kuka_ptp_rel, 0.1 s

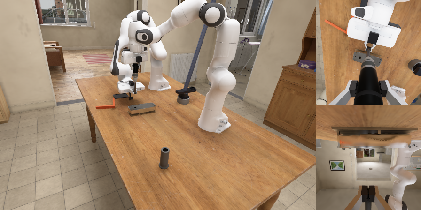R joints -11 24 25 149 100 70 8, 399 -80 116, 1 99 -16, -100 1 0, 2. L joints 27 2 25 121 0 58 -25, 401 -69 304, -1 0 -100, -97 -24 1, 37. Camera 879 1028 630, -47 -76 -45, -87 50 6

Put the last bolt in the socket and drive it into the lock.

R: GRIP(0.3)
L: GRIP(27.1)
